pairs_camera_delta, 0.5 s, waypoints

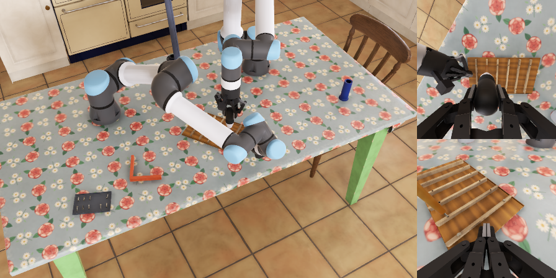R 178 19 1832, -29 -8 95, 92 -30 25, 0. L 89 -110 1705, 2 69 73, -89 -32 32, 36. Camera 2151, -1 -68 -73

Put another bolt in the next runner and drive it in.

R: position x=+0 y=+2 z=+2 rotation rx=-0.2 ry=+0.0 rz=-0.1 | L: position x=+0 y=+3 z=+4 grip=-9
